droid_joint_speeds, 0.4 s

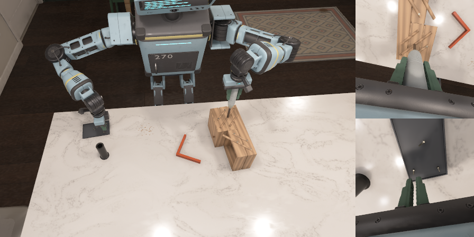R joints 60 79 -62 121 -110 74 127, 354 -400 53, 1 0 -100, -100 -9 -1, 7. L joints 117 54 -76 118 -80 104 -113, 422 247 311, 1 0 -100, 2 -100 0, 32. Torso joints 439. Base. Camera 1159 -60 1166, -60 4 -80, 8 100 -1

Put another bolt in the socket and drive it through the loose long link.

[0.00, 0.00, 0.00, 0.00, 0.00, 0.00, 0.00, 0.92, -0.01, 0.00, 0.00, -0.01, -0.01, 0.00, 0.00, 0.99, 0.000, 0.000, 0.000, 0.000]
